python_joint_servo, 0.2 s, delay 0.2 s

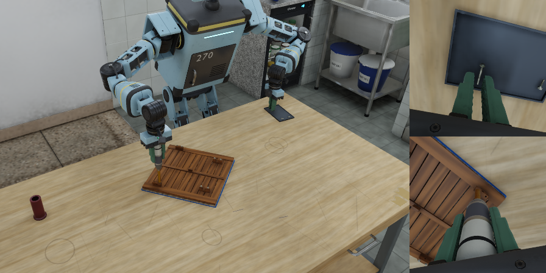R joints 84 68 -65 80 -99 88 9, 497 -529 167, 2 1 -100, 2 -100 -1, 31. L joints 59 67 -80 134 -129 77 152, 274 280 28, 0 0 -100, 99 -12 0, 12. Torso joints 460. Base. Camera 1628 -1096 1143, -67 47 -57, 56 83 3
right.servo_j([1.467, 1.194, -1.136, 1.392, -1.732, 1.533, 0.149])
right.gripper.move(0.031)
left.servo_j([1.033, 1.178, -1.389, 2.339, -2.258, 1.348, 2.657])
left.gripper.move(0.012)
torso.move(0.460)
base.move(0.000, 0.000, 0.000)

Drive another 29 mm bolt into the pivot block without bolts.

right.servo_j([1.466, 1.188, -1.140, 1.385, -1.736, 1.538, 0.147])
right.gripper.move(0.001)
left.servo_j([1.035, 1.177, -1.388, 2.339, -2.257, 1.350, 2.657])
